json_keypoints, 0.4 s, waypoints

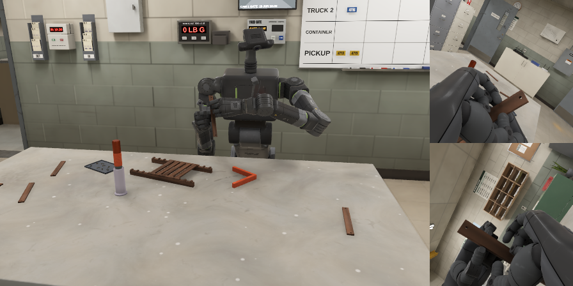R 530 -111 266, 49 80 35, 79 -58 21, 18, tips 17 24 107, 17 70 108, 6 43 74, -10 40 66, -21 39 59. L 511 -130 288, -48 -83 -27, -80 55 -24, 8, tips 17 -31 106, 18 -63 107, 6 -45 63, -10 -43 56, -22 -42 51. Base. Camera 1991 135 618, -94 -16 -31, -16 99 -1
{"right": {"points": [470.7, -207.2, 224.1, 514.9, -100.3, 261.5, 545.0, -122.5, 269.6], "thumb": [17.0, 23.6, 106.8], "index": [17.0, 70.1, 107.9], "middle": [6.3, 43.5, 74.2], "ring": [-9.6, 40.3, 66.1], "little": [-21.3, 38.6, 59.4]}, "left": {"points": [569.1, -30.0, 321.0, 500.0, -122.1, 284.7, 522.0, -137.2, 291.4], "thumb": [17.3, -31.1, 106.4], "index": [17.8, -62.6, 107.3], "middle": [6.4, -44.7, 62.9], "ring": [-10.5, -43.3, 55.6], "little": [-22.0, -42.0, 50.8]}, "base": [0.0, 0.0, 0.000]}

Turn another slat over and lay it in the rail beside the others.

{"right": {"points": [472.6, -207.3, 225.2, 518.5, -102.0, 263.3, 542.7, -119.5, 270.2], "thumb": [17.0, 28.6, 106.8], "index": [17.0, 65.1, 107.9], "middle": [6.3, 43.9, 73.9], "ring": [-9.7, 40.4, 65.9], "little": [-20.9, 38.7, 58.7]}, "left": {"points": [569.1, -30.1, 321.0, 503.0, -124.3, 285.6, 519.1, -135.3, 290.5], "thumb": [18.0, -37.6, 103.6], "index": [18.8, -55.7, 103.6], "middle": [6.4, -43.9, 63.4], "ring": [-10.7, -42.9, 55.7], "little": [-21.6, -41.9, 51.0]}, "base": [0.0, 0.1, 0.000]}
